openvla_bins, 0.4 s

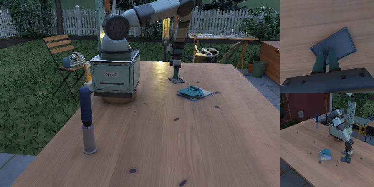R 242 -117 1505, -1 93 38, -6 37 -93, 13. Camera 1241, 0 -93 -38

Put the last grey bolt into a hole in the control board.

128 133 132 128 128 128 35
